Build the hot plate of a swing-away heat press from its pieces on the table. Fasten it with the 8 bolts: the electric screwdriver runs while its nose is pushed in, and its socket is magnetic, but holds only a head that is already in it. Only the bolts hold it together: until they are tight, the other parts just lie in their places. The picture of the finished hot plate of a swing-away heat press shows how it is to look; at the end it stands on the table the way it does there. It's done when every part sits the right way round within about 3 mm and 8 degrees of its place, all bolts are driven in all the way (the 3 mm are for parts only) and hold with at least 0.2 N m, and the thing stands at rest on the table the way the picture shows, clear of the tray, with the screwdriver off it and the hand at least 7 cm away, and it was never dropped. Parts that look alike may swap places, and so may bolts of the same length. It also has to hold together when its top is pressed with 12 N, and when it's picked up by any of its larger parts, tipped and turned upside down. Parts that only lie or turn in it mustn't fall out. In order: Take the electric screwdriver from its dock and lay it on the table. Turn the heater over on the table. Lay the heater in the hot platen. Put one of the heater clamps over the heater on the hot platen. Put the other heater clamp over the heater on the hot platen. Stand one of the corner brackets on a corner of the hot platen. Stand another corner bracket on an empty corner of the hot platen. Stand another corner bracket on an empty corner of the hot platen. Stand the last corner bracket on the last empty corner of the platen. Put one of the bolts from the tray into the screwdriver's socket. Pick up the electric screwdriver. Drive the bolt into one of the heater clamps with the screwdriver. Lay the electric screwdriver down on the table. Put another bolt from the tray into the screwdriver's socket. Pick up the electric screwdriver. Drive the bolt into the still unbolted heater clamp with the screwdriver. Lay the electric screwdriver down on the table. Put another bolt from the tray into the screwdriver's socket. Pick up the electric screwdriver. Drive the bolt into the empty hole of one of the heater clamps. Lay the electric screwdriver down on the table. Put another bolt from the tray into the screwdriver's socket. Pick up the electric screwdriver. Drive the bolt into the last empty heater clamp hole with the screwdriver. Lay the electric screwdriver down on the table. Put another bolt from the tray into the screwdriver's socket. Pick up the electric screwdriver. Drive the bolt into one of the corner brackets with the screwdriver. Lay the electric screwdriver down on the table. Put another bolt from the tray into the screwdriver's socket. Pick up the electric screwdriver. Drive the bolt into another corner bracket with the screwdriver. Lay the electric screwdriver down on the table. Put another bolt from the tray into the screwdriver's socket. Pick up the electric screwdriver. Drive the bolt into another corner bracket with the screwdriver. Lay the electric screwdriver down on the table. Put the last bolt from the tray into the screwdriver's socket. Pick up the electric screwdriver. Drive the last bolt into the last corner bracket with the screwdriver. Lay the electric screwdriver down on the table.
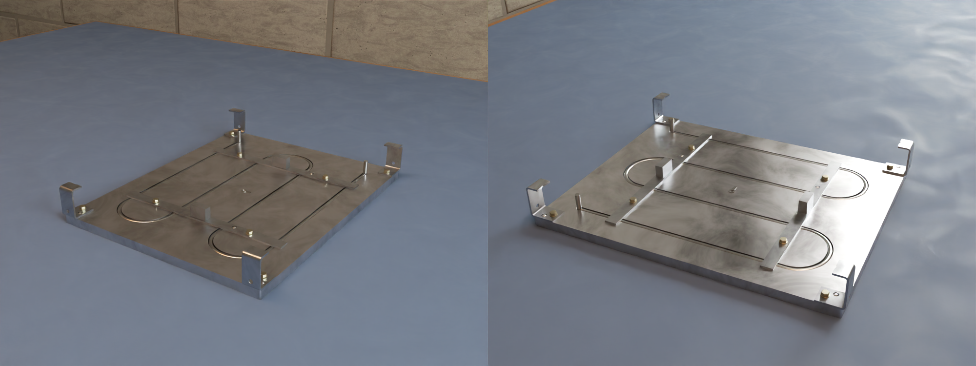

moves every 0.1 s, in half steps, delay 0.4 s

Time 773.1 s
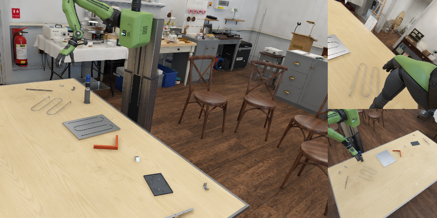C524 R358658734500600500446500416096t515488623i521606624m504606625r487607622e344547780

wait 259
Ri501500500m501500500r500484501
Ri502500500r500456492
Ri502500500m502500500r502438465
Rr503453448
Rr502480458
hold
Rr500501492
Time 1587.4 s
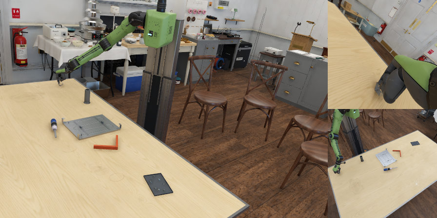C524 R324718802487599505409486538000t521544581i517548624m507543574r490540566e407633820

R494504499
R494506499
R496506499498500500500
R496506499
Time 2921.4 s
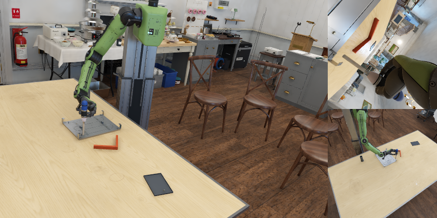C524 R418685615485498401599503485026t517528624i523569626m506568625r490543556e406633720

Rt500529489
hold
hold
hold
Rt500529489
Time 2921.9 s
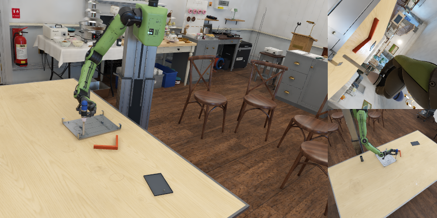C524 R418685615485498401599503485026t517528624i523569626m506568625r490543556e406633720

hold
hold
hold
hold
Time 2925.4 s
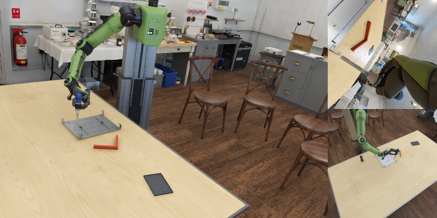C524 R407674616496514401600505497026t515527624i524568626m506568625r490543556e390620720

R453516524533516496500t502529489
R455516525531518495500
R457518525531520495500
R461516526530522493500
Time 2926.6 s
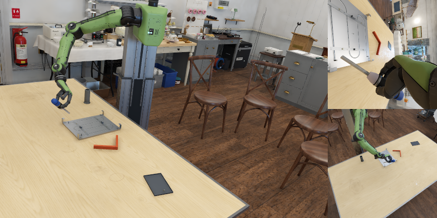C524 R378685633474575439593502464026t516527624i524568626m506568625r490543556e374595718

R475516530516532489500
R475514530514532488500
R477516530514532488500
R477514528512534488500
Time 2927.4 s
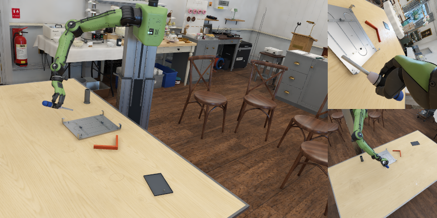C524 R366694647469591473568501427026t516527624i524568626m506568625r490543556e373592720

R481514529508534489500
R481512529508534489500
R483512530506536487500
R483512530506536489500
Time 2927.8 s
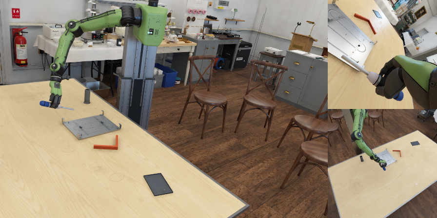C524 R361697654473595487548502413026t516527624i524568626m506568625r490543556e373592722

R483512530504536489500
R483512530504536489500
R483512530504536489500
R483512530504534490500
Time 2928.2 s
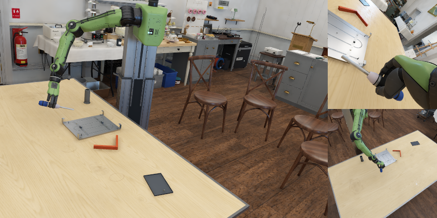C524 R358700661480598498525503403026t516527624i524568626m506568625r490543556e373593724

R485510526501528492500
R488506520501522494500
R489504516501520494500
R491504515501518496500
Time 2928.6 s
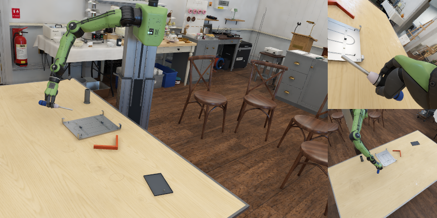C524 R354703667489599505500505400026t516527624i524568626m506568625r490543556e373594727

R491504515501518496500
R493504515501518496500
R493504515501518496500
R493504515499518494500
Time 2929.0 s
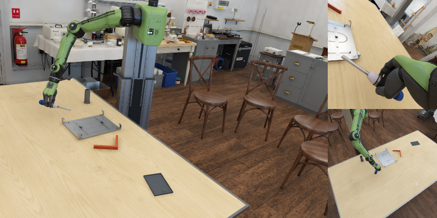C524 R352705672495600507483506402026t516527624i524568626m506568625r490543556e374595729

R494502509499512496500
hold
hold
hold
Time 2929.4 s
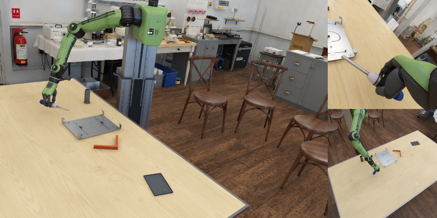C524 R351706675499600508471508405026t516527624i524568626m506568625r490543556e374596730

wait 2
R500498502 B499500497
R492500511502502500500i498486496 B496500484
R477502530502508498500 B492500466
R463506552504512499500 B489500453
R464506557502512498500 B488500454
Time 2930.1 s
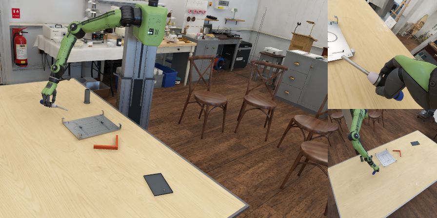C524 R350706676501600508468508406026t516527624i524568626m506568625r490543556e374596731

R483502530 B491500467
R511496482498496502500 B496500485
R532490443497490504500m500485493
R536488435497488504500
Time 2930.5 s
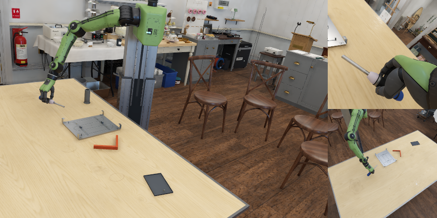C524 R340707695502599510456510411026t516527624i524569626m506568625r490543556e371596744

R524492457498492502500
R511496486
R502496498498498500500
R500498500
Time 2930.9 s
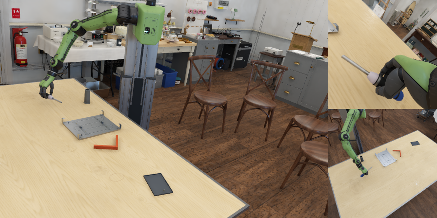C524 R335707707503600509451509413026t516527624i524568626m507568625r490543556e370596754

Rm498485494
hold
hold
hold
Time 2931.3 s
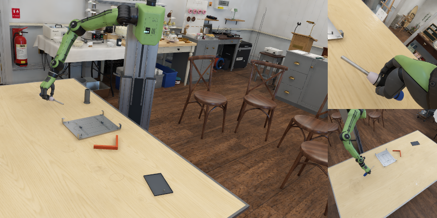C524 R339706701502600508454508411026t516527624i524568626m507568625r490543556e370596752

hold
Rt502530489
hold
hold
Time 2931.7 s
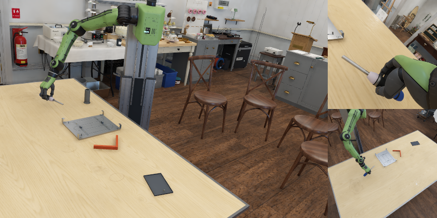C524 R339706700502600508455508411026t516527624i524568626m506568625r490543556e370596752

hold
hold
hold
hold
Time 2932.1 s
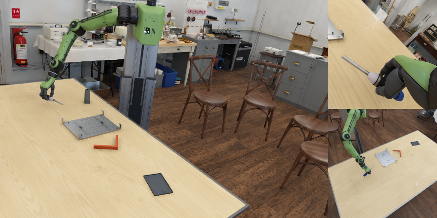C524 R339706700502600508455508411026t516527624i524568626m506568625r490543556e370596752

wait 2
Rt501530488
hold
R500500500
R498508500498502502500m500485494
R498520502496504501500
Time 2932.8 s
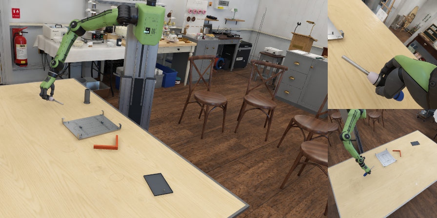C524 R339706701502600508455508411026t516527624i524568626m506568625r490543556e370596752

R499532504492504501500
R502538502492504501500
R502538500493504503500t503530489
R504534501495504503500
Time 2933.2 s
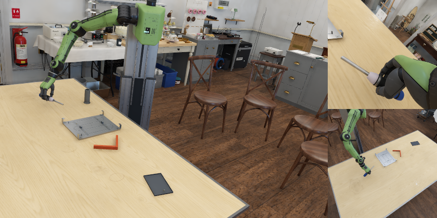C524 R338708700502600507454506412026t515527624i524568626m506568625r490543556e370597752

R504526499496502501500
R502520498496502501500
R500516500
R500510500
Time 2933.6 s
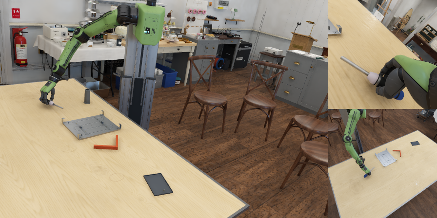C524 R338716701501600501451502413026t515527624i524568626m507568625r490543556e376607753

R500504500500500502500
Rt503529489
hold
Rt503530488
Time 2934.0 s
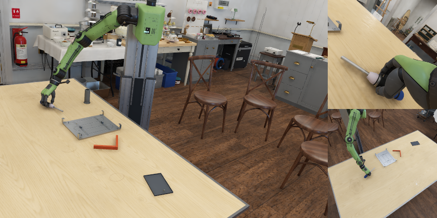C524 R339720701500600499450499413026t516527624i524568625m507568625r490543556e381614752

Rt503529489
R500502500t502521493i499490498m499490496
Rt500506499i500497500m500497499
Rt500499500i500501500m500501500
Rt500498500i500502500m500502500
Rt500498500i500504500m500503500
Rt500496500i500505500m500505500
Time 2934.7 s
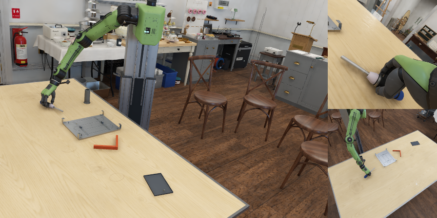C524 R339720701499600499450499413026t516527624i524568625m507568625r490543556e381614752

Rt500494500m500505501r500498504
R502500500m500502501r500499505
Rt499498500r500499505
Rr500499505
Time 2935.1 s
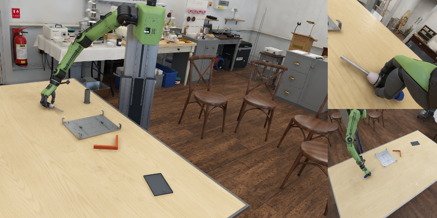C524 R339721701499600499450499413032t516524624i524571626m507570625r490543556e381615752

Rt499496500i500504500m500505500r500499505
Rt500492500i500509500m500509500r500499504
Rt500492500
hold
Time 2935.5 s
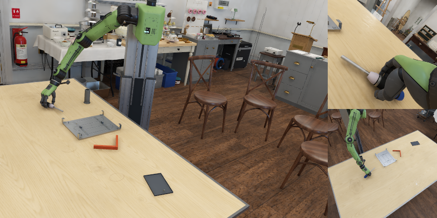C524 R339721701499600499450499413041t516519624i524574626m507574626r490542560e381615752

hold
hold
hold
hold
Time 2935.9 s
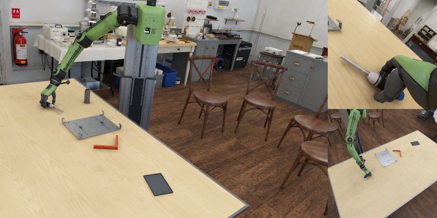C524 R339721701499600499450499413055t515512624i524582626m507582626r490541566e381615752

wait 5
R500498500
R500490500500500498500
R500478500502500498500
R500462500505500497500
R502450500507498495500
R502452500507498495500
R500462500507500497500
